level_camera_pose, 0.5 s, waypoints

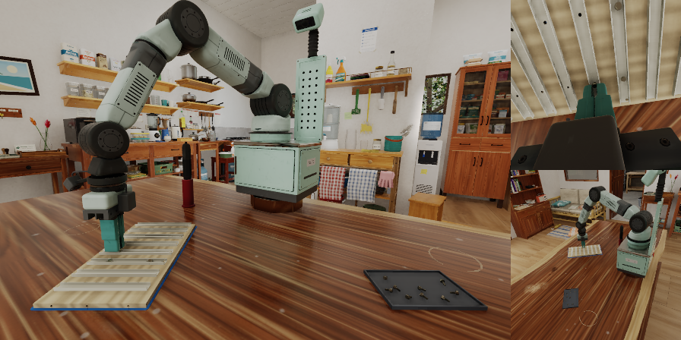R -303 240 463, 0 100 0, 1 0 -100, 5. Camera 270, 0 16 99, 100 -1 0
R424560366500600500501500400005

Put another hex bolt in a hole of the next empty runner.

R424561366500600500501500400005
